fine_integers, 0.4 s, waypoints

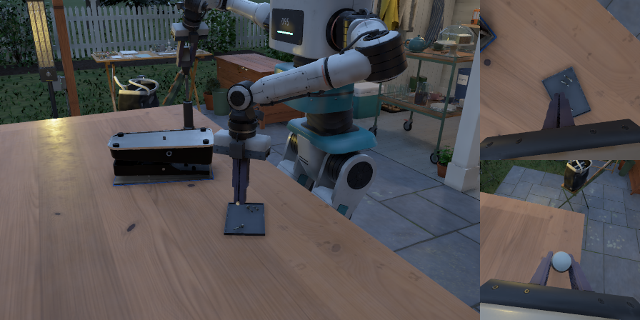R 367 -416 1030, 6 -51 -86, -99 -13 0, 37. L 426 325 809, 4 1 -100, -76 65 -2, 3. Base. Camera 754 1157 1282, -34 -86 -38, -93 37 0
36673,-41623,103024,20528,-18022,5574,3680,42601,32499,80882,-12979,28200,-121,260,0,0,0

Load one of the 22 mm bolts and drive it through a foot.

39707,-34134,103410,23342,-14631,6529,0,44911,32088,83468,-7547,28358,-1237,16,-2,-12,-3
